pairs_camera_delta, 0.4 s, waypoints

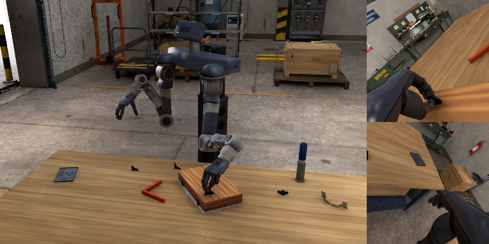R -338 -38 2300, 1 93 36, -79 23 -58, 96, tips 15 -12 123, 21 106 124, 4 106 125, -13 107 122, -28 104 102. L 108 292 1650, -20 97 15, 63 1 78, 4, tips 15 -38 123, 23 -56 125, 6 -57 124, -10 -43 56, -22 -41 51. Base. Camera 946, -1 -93 -35

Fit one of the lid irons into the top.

R: position x=+0 y=+0 z=+0 | L: position x=-5 y=+2 z=-15 rotation rx=+8.4 ry=-6.0 rz=-10.1 grip=-3 thumb thumb_x=+0 thumb_y=-2 thumb_z=+0 index index_x=+0 index_y=+0 index_z=-1 middle middle_x=+0 middle_y=+1 middle_z=-1 ring ring_x=+0 ring_y=+0 ring_z=+0 little little_x=+0 little_y=+0 little_z=+0 | base forward=+0 left=+0 turn_left=+0.0
